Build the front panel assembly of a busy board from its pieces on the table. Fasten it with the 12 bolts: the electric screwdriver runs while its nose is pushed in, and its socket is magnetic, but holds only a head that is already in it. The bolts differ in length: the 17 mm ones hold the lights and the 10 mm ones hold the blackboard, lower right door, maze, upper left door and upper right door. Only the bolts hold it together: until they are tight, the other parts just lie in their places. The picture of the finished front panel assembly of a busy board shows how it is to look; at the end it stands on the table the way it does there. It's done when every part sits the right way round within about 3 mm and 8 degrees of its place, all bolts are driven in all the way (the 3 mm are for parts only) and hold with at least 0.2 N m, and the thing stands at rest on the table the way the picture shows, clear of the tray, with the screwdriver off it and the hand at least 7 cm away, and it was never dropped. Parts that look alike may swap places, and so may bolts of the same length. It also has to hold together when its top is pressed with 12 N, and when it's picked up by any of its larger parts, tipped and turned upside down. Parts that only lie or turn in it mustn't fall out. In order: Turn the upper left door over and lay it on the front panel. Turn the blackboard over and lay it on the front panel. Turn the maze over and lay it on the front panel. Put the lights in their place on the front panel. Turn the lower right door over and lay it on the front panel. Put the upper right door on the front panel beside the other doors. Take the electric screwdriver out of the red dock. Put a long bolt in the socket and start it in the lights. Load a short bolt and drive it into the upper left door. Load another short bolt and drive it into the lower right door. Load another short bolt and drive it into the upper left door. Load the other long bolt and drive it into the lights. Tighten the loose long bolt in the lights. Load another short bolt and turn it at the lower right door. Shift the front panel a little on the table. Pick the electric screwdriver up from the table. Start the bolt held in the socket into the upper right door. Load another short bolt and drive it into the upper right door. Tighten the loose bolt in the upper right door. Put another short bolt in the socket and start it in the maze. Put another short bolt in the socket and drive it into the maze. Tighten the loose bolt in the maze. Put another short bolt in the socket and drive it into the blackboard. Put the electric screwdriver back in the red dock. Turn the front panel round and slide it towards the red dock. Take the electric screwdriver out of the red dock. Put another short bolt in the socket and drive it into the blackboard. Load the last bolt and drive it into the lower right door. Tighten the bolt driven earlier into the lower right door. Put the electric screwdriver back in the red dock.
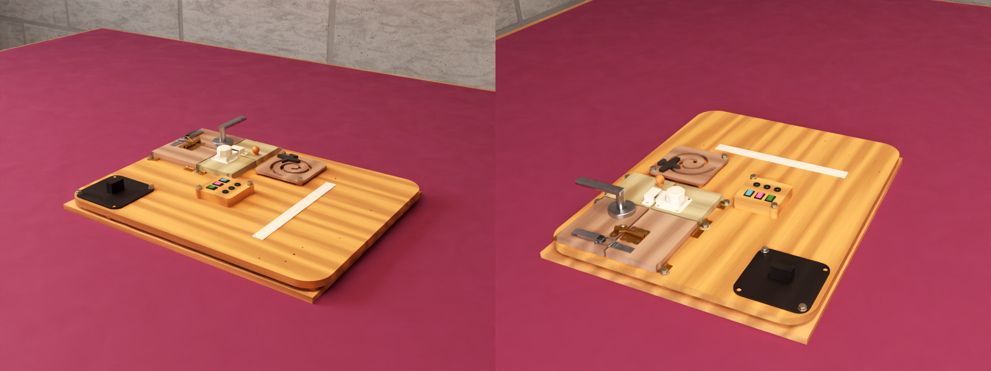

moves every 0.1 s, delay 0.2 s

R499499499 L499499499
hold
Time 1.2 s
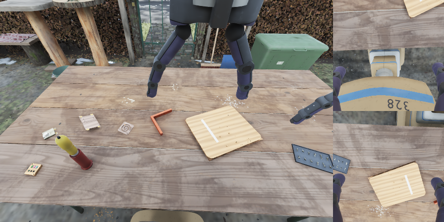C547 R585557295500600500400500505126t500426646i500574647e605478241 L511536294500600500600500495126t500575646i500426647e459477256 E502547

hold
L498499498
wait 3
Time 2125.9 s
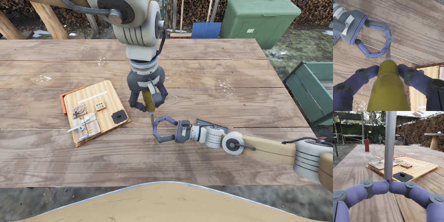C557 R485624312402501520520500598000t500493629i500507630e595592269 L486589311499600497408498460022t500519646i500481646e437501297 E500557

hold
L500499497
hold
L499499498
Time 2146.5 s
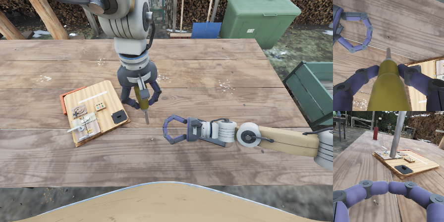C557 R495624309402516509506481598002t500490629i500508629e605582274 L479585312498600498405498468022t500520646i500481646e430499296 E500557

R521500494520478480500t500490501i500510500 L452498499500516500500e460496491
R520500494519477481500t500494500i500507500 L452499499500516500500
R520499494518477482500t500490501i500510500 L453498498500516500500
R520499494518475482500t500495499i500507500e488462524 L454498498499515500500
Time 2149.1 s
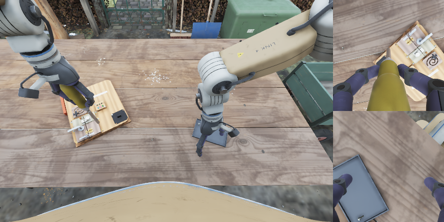C557 R540628296520595476423500436110t500437646i500563647e567525304 L434585312498600498402499520022t500520646i500481646e393497284 E500557

L497499499 B504536537
B505547548
B505554554
R501499498 B505555556
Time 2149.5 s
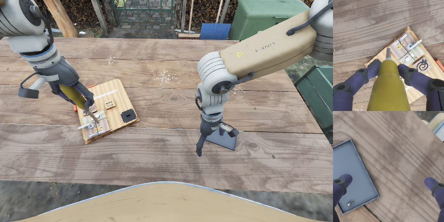C557 R539629296519595476423500436110t500437646i500563647e565525304 L433584312498600498402498520022t500520646i500481646e390497284 E500557

B505549550
B504539539
B502525525
hold
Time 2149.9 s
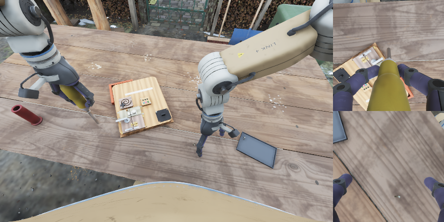C557 R541628296520595476423501436110t500437646i500563647e569525304 L435585312499600498402499520022t500520646i500481646e394497284 E500557

hold
hold
hold
hold
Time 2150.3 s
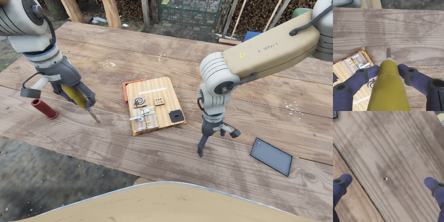C557 R542629296520595476423500436110t500437646i500563647e569525304 L436584312498600498402498520022t500520646i500481646e394497285 E500557

hold
Lt500470485
hold
R501499499
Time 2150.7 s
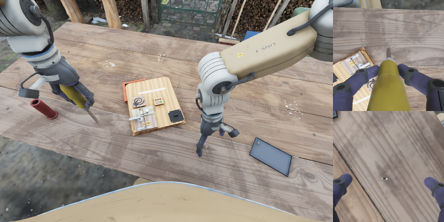C557 R541628296520595476423500436110t500437646i500563647e567525304 L434585312498600498402499520022t500520646i500481646e393497284 E500557

hold
hold
hold
hold
hold
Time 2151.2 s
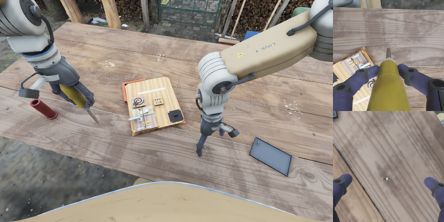C557 R540628296520595476423500436110t500437646i500563647e567525304 L434585312498600498402499520022t500520646i500481646e393497284 E500557

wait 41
Rt500502500i500498500
R501498499501502500500t500505500i500496501
R502496499502506500500t500510501i500487502
R502497500505513500500t500519501i500473501
R501500500508521499500t500525500i500462498
R501505500510528499500t500527497i500461493
R501509501511533500500t500527493i500465488
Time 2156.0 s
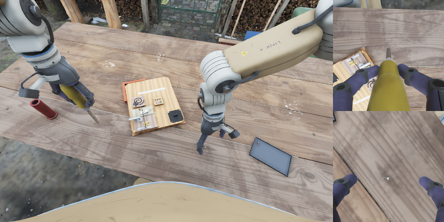C557 R541628296518596478417503444086t500447647i500550649e570525304 L434585312498600498402499520022t500520646i500481646e393497284 E500557

R501510502511536501500t500517494i500481492
R501510501511536502500t500515492i500485491e517511499
R501511501511537503500t500487498i500519492
R500512501510537504500t500486495i500513493
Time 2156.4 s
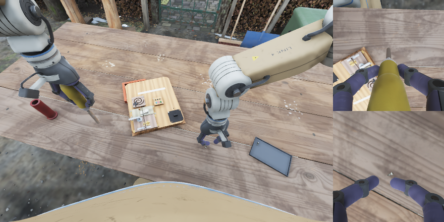C557 R541631297510599487401509489011t500480642i500508639e577530304 L434585312498600498402499520022t500520646i500481646e393497284 E500557

R501512501508536505500t500487492i500512496
R501512501507533505500t500497491i500499498e515514497
R501514500505527505500t500501495
R501515500504518504500t500503498i500497500
